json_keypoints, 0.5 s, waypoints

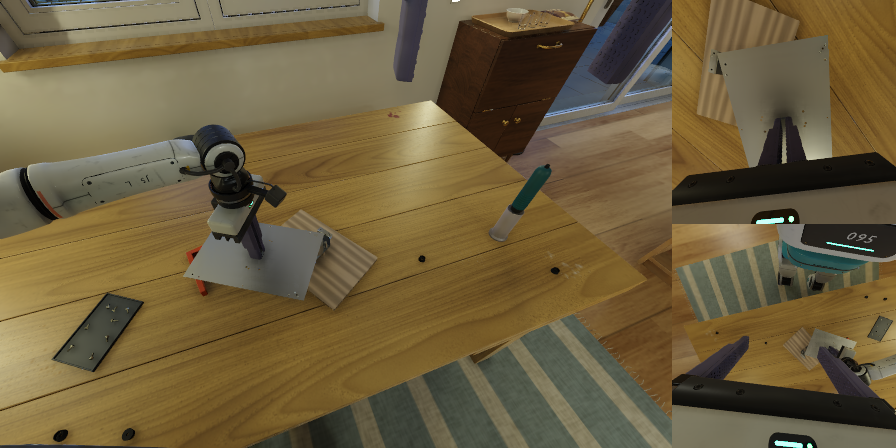R 358 -107 1289, 0 0 -100, 0 100 0, 128. L 492 189 857, 0 0 -100, -99 17 0, 7. Base. Camera 148 3 1357, 65 2 -76, 4 -100 0
{"right": {"points": [358.2, -106.2, 1408.7, 357.7, -180.8, 1289.1, 357.9, -32.8, 1288.4]}, "left": {"points": [490.9, 189.1, 976.8, 478.1, 191.6, 856.7, 504.9, 186.9, 856.9]}, "base": [0.0, 0.0, 0.000]}

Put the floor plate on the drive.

{"right": {"points": [357.6, -107.4, 1408.8, 357.1, -181.8, 1289.0, 357.2, -33.8, 1288.5]}, "left": {"points": [543.1, 94.3, 981.4, 536.0, 98.8, 861.3, 553.1, 88.5, 861.5]}}
